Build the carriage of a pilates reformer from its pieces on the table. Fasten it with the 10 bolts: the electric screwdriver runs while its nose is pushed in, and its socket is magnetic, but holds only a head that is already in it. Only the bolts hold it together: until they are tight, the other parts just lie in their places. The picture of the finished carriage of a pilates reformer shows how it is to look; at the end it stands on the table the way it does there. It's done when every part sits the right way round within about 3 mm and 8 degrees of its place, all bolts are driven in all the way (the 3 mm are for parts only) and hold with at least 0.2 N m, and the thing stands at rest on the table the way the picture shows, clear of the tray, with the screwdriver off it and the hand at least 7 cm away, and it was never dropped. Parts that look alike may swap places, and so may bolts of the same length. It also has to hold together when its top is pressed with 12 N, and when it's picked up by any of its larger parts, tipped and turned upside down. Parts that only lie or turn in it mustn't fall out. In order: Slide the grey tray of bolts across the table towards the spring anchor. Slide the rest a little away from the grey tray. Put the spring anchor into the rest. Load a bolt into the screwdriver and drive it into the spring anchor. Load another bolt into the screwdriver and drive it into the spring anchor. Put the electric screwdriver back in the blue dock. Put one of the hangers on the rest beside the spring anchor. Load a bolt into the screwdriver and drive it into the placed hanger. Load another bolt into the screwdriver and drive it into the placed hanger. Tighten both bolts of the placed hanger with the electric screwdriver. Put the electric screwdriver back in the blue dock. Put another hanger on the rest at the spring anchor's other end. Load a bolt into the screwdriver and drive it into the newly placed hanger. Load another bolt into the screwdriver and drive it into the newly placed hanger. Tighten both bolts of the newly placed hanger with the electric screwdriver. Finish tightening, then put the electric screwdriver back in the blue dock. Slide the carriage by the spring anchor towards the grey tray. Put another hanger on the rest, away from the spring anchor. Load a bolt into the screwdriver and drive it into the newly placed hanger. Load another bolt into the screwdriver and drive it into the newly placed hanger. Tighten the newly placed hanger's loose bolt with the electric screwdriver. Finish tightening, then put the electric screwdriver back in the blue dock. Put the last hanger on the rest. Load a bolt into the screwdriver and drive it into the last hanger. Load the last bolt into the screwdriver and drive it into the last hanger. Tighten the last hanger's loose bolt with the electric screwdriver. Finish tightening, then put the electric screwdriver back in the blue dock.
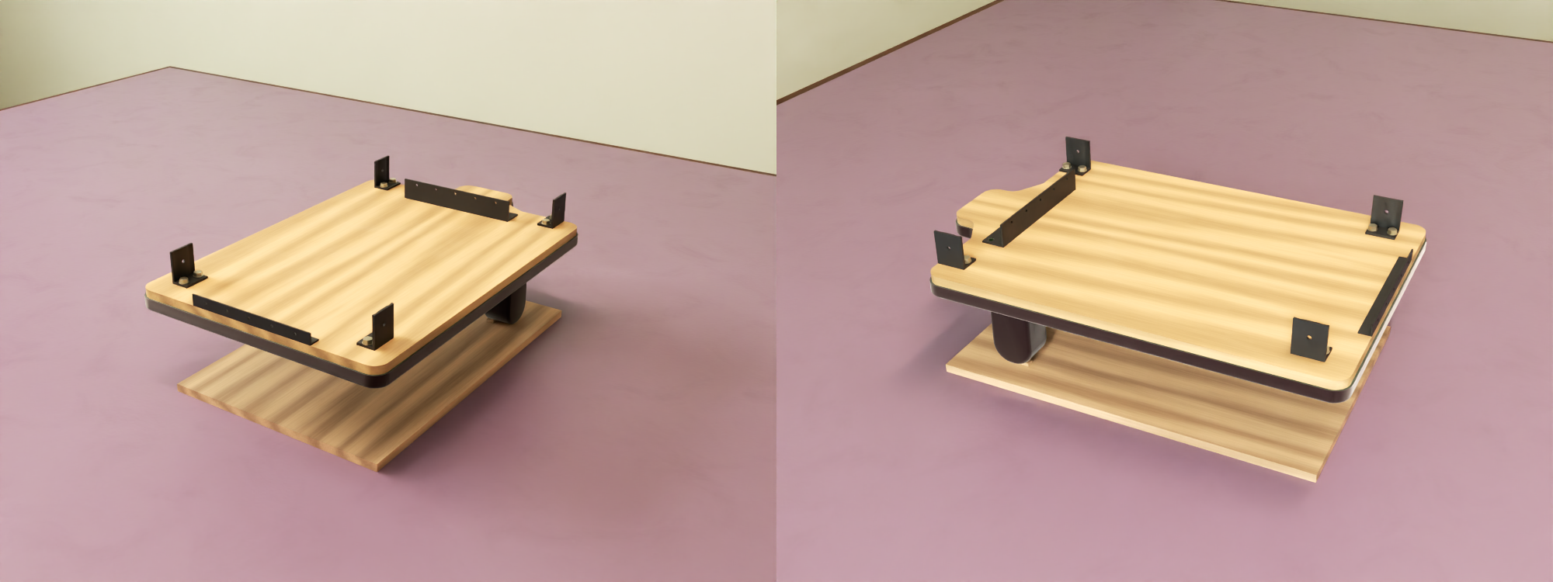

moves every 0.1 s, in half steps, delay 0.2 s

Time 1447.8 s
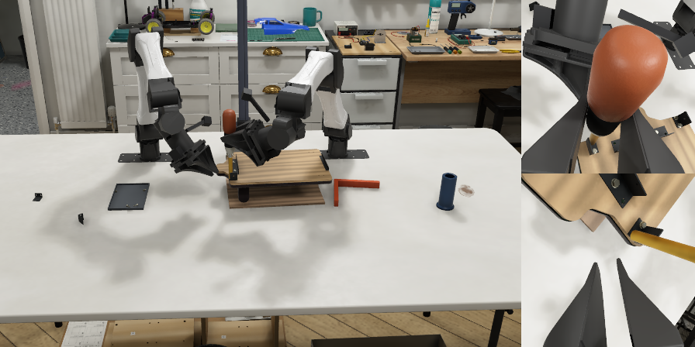C526 R467679623561577480572436473017 L473649622412539527527494596029

L502534503501500490500
L499452514490502511500
L500426519484504516500
L500426519
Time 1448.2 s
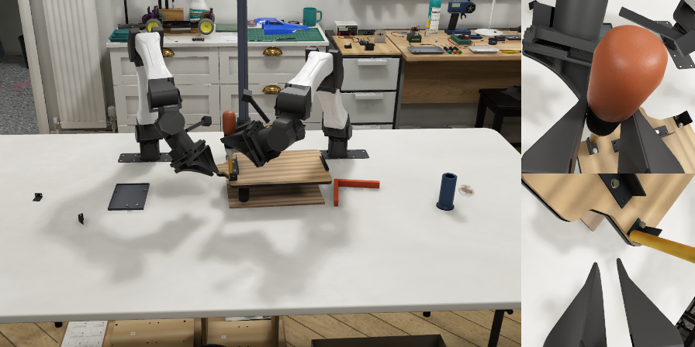C526 R467679623561577480572436473017 L473650621412540527527494596029

L500430516
hold
hold
hold
